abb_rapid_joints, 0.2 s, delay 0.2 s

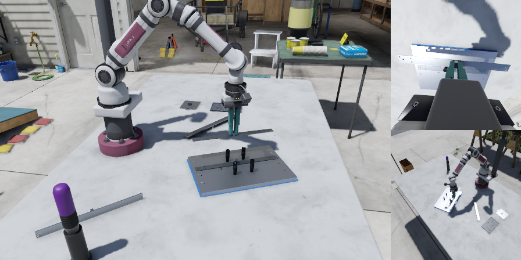R joints 2 37 95 -15 57 -131, 431 -15 864, -1 1 -100, 92 40 -1, 7. Camera 501 -946 1355, -19 87 -46, 98 20 -3
MoveAbsJ [2.1,37.0,94.8,-14.8,57.0,-131.1], vmax, fine, tool0;
g_MoveTo 7.0;

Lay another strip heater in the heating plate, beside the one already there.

MoveAbsJ [4.2,38.7,94.8,-14.8,54.5,-133.0], vmax, fine, tool0;
g_MoveTo 0.0;
